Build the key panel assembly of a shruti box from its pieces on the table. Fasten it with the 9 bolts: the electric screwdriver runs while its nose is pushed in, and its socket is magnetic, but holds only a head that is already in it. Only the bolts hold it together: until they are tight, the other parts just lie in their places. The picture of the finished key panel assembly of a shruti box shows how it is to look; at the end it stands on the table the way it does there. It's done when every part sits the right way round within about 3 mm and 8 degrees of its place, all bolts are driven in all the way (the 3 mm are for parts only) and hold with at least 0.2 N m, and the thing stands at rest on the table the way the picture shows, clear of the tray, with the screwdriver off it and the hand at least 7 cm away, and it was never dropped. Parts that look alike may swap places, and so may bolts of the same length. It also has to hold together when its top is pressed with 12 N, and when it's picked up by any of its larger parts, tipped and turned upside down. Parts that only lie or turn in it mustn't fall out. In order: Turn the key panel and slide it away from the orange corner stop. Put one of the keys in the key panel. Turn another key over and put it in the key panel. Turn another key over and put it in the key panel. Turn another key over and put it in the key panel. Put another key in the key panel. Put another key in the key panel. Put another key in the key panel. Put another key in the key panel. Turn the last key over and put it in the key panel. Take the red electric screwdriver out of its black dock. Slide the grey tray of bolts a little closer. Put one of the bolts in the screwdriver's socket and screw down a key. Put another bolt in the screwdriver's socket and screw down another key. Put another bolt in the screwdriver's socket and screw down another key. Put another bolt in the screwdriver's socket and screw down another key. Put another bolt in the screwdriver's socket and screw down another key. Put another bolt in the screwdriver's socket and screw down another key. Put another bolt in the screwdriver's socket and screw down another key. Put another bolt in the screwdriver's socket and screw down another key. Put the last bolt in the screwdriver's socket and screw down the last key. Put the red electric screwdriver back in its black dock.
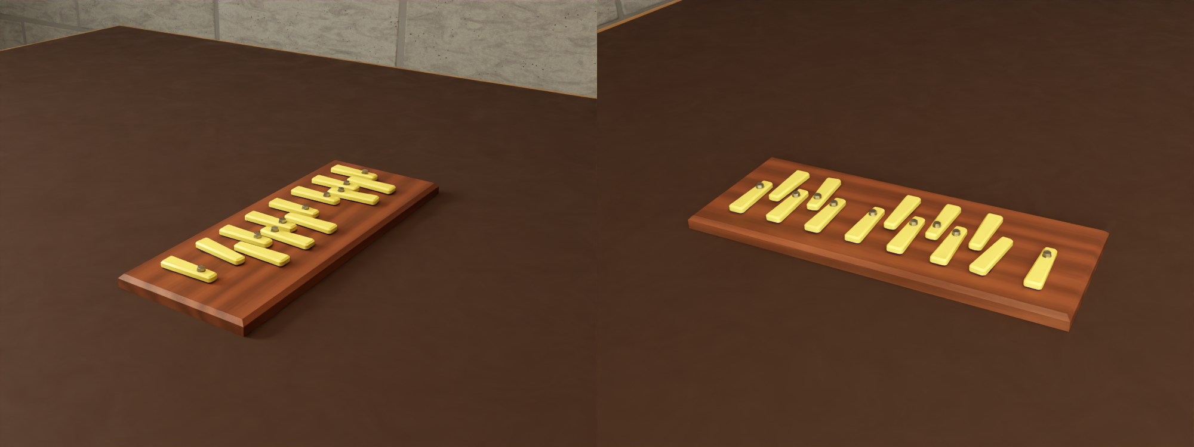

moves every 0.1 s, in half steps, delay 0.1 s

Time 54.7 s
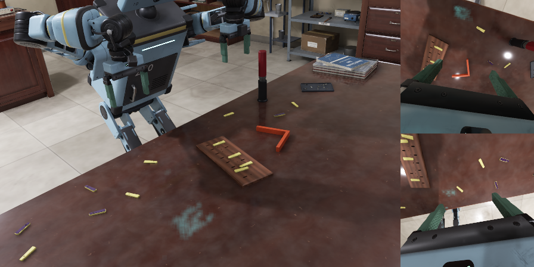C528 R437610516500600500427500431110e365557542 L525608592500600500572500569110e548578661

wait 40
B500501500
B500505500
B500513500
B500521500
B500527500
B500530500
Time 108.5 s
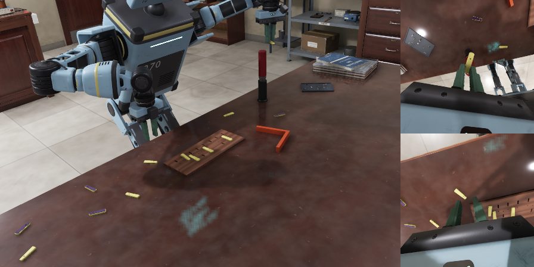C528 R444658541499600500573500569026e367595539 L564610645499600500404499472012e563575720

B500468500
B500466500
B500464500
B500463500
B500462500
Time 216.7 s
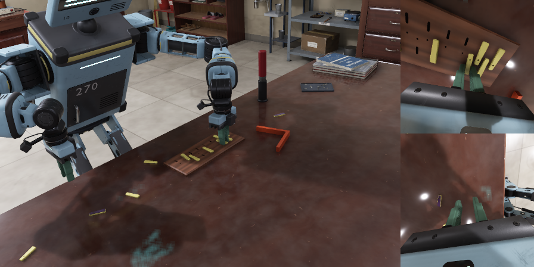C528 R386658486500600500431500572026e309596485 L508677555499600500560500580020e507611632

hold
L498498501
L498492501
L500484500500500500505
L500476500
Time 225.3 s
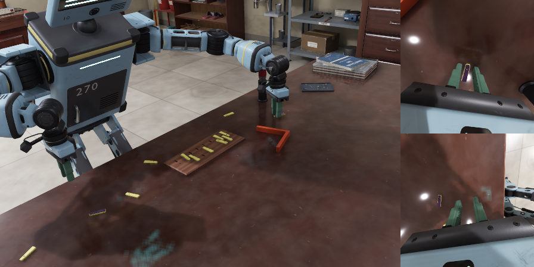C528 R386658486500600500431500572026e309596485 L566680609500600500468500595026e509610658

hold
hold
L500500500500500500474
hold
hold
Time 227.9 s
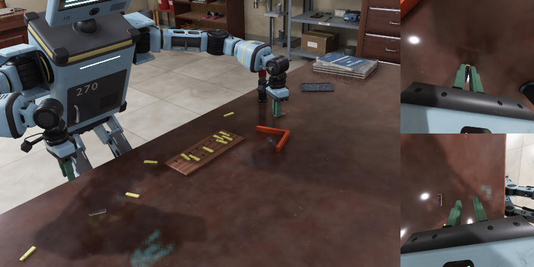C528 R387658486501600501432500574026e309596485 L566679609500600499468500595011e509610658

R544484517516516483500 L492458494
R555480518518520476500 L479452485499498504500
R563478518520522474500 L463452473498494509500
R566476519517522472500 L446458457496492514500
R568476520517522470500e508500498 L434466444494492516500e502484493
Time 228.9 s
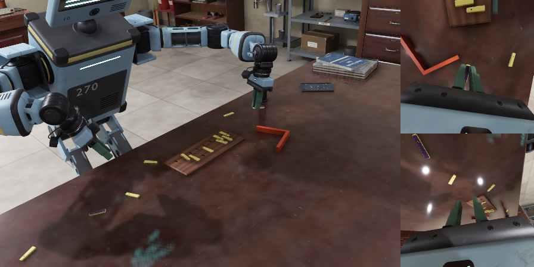C528 R420645496551583520464500593026e314598483 L540659587481598490457500590011e510603658

R560472512511512466500 L420468435491490519500
R554474514511502464500 L418468436489488520500
R548478516513490463500e504520501 L417468434486490525500e500500485
R540480516514480463500 L419466433481490530500
R536482517514476461500 L420462429477490536500
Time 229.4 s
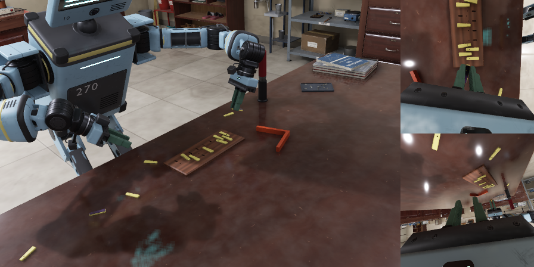C528 R434639500574562526468499595026e316603483 L520650570465592480449500586011e510603653

R534482517516474462500 L417462428474490541500
R534480517519472464500 L415458428472490541500
R532480516521472463500 L417458428470490542500
R530480517523474464500 L420460429468492542500e494532487
R528480517522476469500 L423460432468490542500
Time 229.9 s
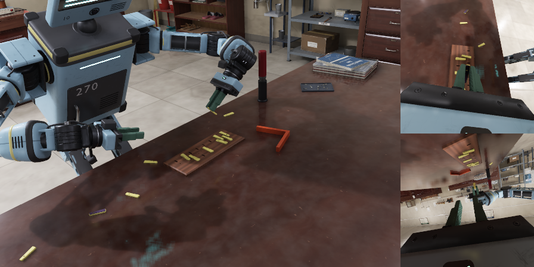C528 R444633505580524555443499582026e323619484 L495638549437562454441500580011e509610649

R528482517520478474500 L423458434468490540500
R526488520515484481500 L425458434467490538500
R527492522511490487500 L427458433465490539500
R525496524 L431462438469490536500
R524500525 L436466443473492530500
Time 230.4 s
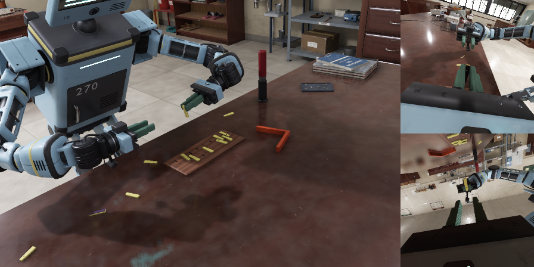C528 R452629510572500569431500572026e336632488 L474627531426519435434500575011e506622643

R522500521 L445474453479494521500e482538466
R519500517 L461486463487496512500
R514500513 L475494476493498506500
R508500508 L484498486
L492500494
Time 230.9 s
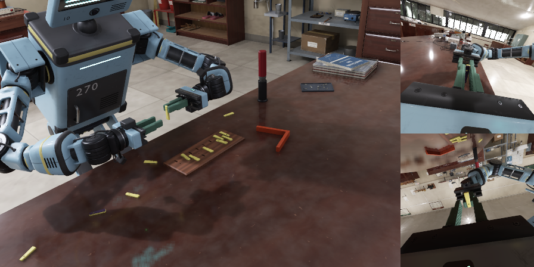C528 R457629515572500569431500572026e341634489 L463622520428500431431500572011e501632635

R502500501
hold
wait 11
R501500502
R505500505
R511500509
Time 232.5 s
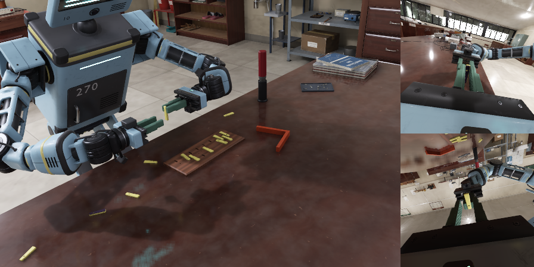C528 R457629516572500569431500572026e341634489 L462622520428500431431500572011e501632634

R517498516
R520498519
R519498517e518494499
R516498512
R508498508
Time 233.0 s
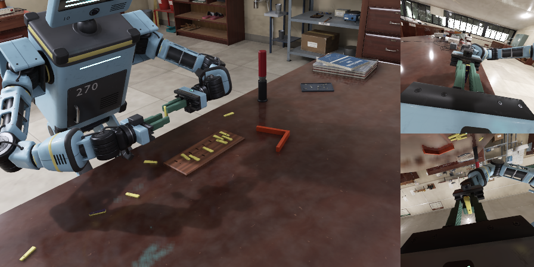C528 R462629520572500569431500572026e345634489 L462622520428500431431500572011e501632634

R505500505
hold
hold
R500500500500500500474
hold
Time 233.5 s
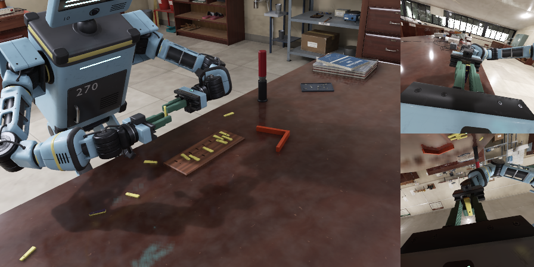C528 R463629521572500569431500572025e346633489 L462622520428500431431500572011e501632634

hold
hold
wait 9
L500500500500500500515
hold
hold
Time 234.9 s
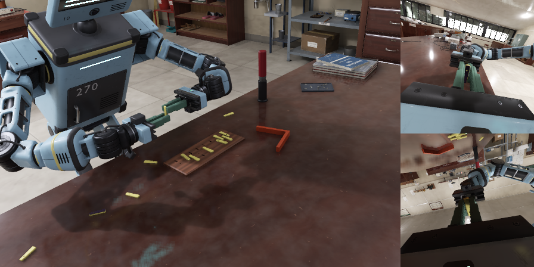C528 R463629521572500569431500572012e346633489 L462622520428500431431500572013e501632634

hold
L502500501
L508500508
L517500516
L525498522
L527498523
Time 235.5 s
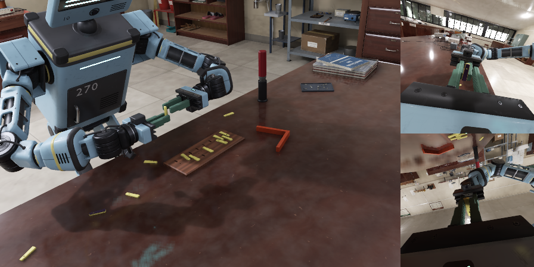C528 R463629521572500569431500572012e346633489 L463622521428500431431500572026e502632636

L522500521
L512500513
L505498505
hold
hold
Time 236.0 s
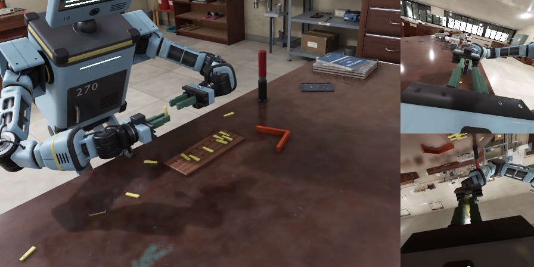C528 R463629521572500569431500572012e346633489 L469622526428500431431500572026e502632640

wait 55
R498500501 L501502502
R493504496497498503500 L505506509505500496500
R483508492494498508500 L510512522510502491500
R470514488487498514500 L520524540517502481500
R454522484481496520500 L528538556525502472500
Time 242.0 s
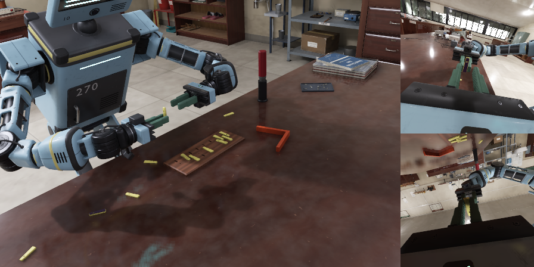C528 R461629520572504570430500572012e345632488 L470623528427504431431500573026e503630642

R442526479474494526500 L535542573531504464500
R437530476471494529500 L540546582537506461500
R434530471469492530500 L543546588538506458500e515432552
R431532469469492530500 L546546589539506456500
R431530469469494530500 L546546589538506456500
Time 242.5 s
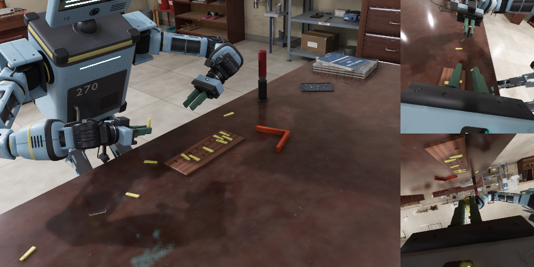C528 R446637514564537568427500569012e334618483 L479635548434547442434500575026e509614657

R431526468469494530500e467450495 L545548587538506456500
R429526468468492528500 L549548586538506456500
R428528466468492528500 L551546585534506457500
R428530466468494528500 L550544588531506462500
R431526468466494528500 L548542590526506468500
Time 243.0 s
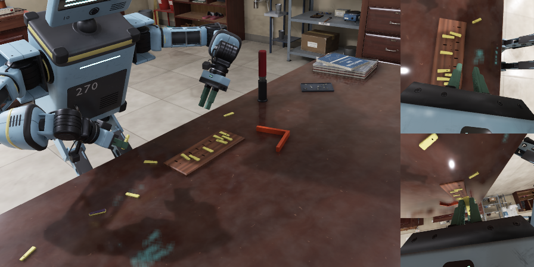C528 R426645505546570555423500564012e324607482 L492647572459585467438500578026e508604667

R431526469466494528500 L546540589520506474500
R431524468468496526500e476474503 L545538587516506477500
R430522466468502526500 L545538585515506479500e483494550
R428522466468506526500 L545536585515506481500
R430524466470510525500 L547534585514506482500
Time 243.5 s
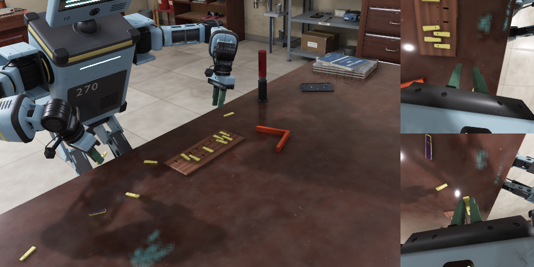C528 R409651497526590534421500562012e317600483 L504657594480597485441501581026e505603680

R433524467472514527500 L544536583512506482500
R438520470474514524500 L542532575512506482500
R446514478479512521500 L534526563511504487500
R460510484486510516500 L525518545507504490500
R476506488491506511500 L516512529504502493500
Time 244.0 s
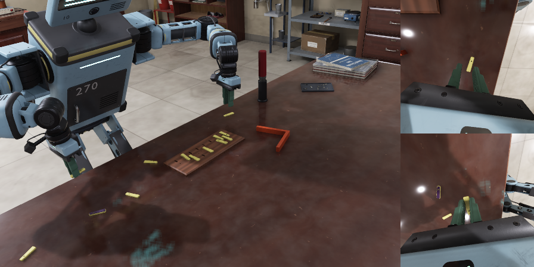C528 R389657488504600505429500571012e310598485 L517667617496600498446500584026e499602692

R488502495 L508506512
hold
R500500500500500500500 L500500500
hold
hold
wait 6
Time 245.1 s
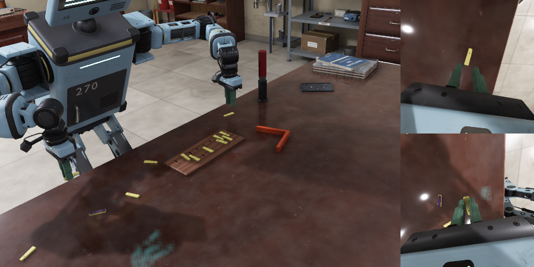C528 R386658486499600500431499573012e309598485 L519669621500600499447500585026e498601695

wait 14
L500506500
L500516500
L500528500500502500500
L500536500
L500538500500502500500
L500534500
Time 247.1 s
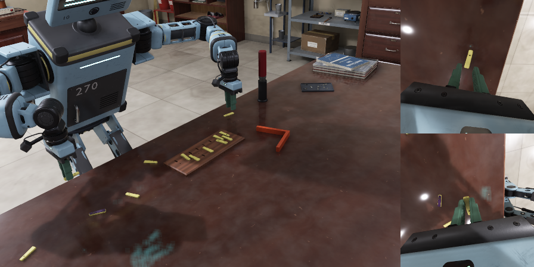C528 R386658486499600500431499573012e309598485 L519674621500600499448500585026e498603694

L500524500
L500514500
hold
hold
L500500500500500500474
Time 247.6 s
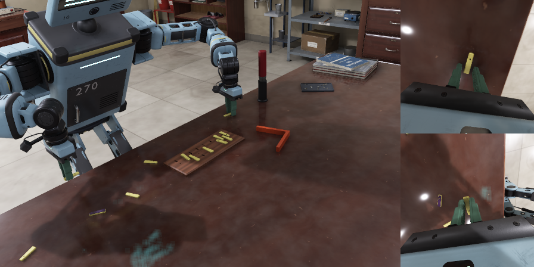C528 R386658486499600500431499573012e309598485 L519680621500600500448500586026e499604693

hold
hold
hold
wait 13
L500498500
L500492500
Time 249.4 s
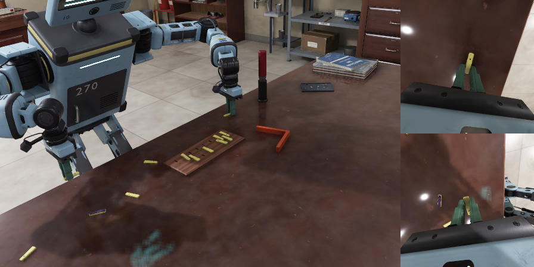C528 R386658486499600500431499573012e309598485 L519680621500600500448500586012e499604693

L499484498
L497472497500498500500
L495462491500492500500
L490462478500480500500
L485468461500466500500
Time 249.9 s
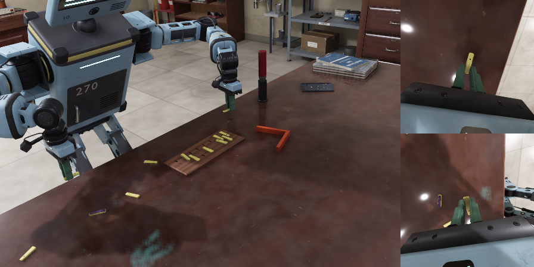C528 R386658486499600500431499573012e309598485 L518673620500600499444500583012e498603693

L477478440500448500500e526502451
Re500498500 L470488423500436500500
L468494416500430500500
L466500414500426500500
L464504417501424502500
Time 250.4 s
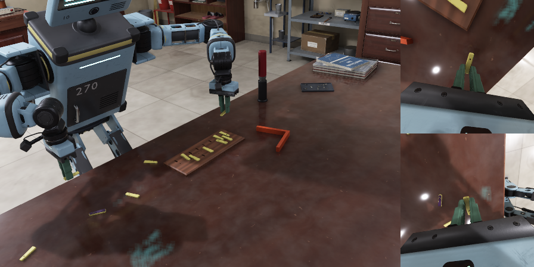C528 R386658486499600500431499573012e309598485 L511669601500600500409500542012e505603680

L466500414498424501500
L466500414500424500500
L466500416500426500500
L466500414499424498500
L466504416499426498500
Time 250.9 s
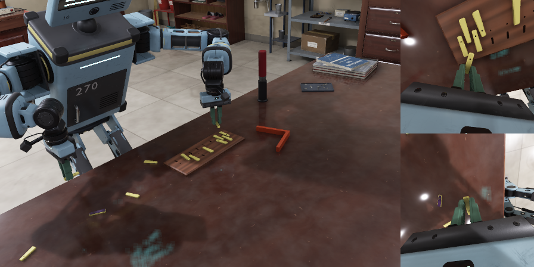C528 R386658486499600500431499573012e309598485 L501669578499600500404499472012e509608656

L471510425500436500500
L477514440498448501500
L485516461498464501500
L490518480500480500500
L496518493500490500500e499502490
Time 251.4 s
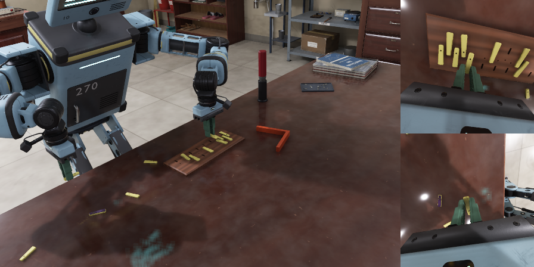C528 R386658486499600500431499573012e309598485 L495672561499600500428499431012e508612638

L498514499
hold
hold
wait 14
L500502500
hold
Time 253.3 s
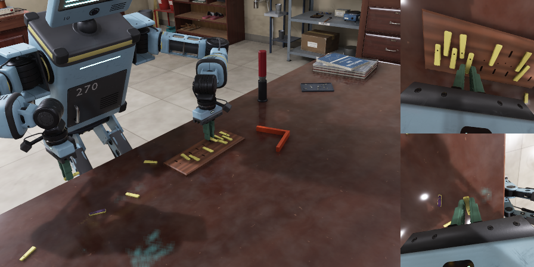C528 R386658486499600500431499573012e309598485 L494674561499600500430499429012e508613637

L498506501
L498508501
L498510501
L500510500
L501508502
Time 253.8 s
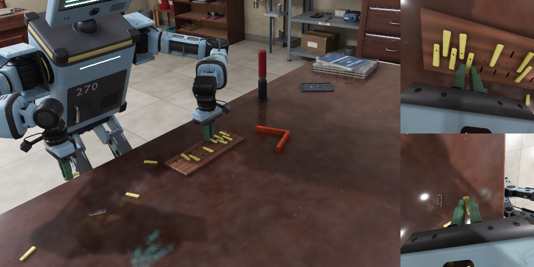C528 R386658486499600500431499573012e309598485 L494676561499600500430500429012e507614637

L500506500
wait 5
L500502500
hold
hold
hold
L500502500500500500514
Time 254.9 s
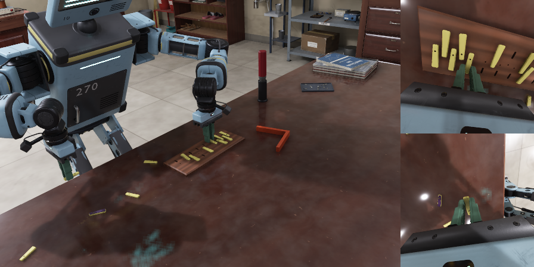C528 R386658486499600500431499573012e309598485 L494677561500600500430500429012e507614637

L500502500500500500506
hold
hold
L500498500
L500492500
L500482500500500500505
